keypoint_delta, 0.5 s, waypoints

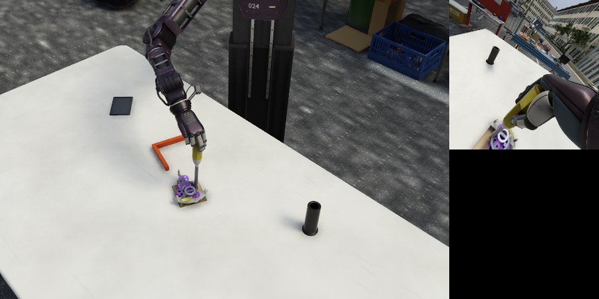R -69 964 1098, 15 99 -7, 48 -14 -87, 20, tips 13 13 105, 21 45 106, 6 48 106, -8 37 47, -18 35 43. Base. Camera 1164, 0 66 75, 100 -1 0

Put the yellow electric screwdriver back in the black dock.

R430509515566484474549480501t500515497i499497499m498490496r500500500l500500500 B500500500
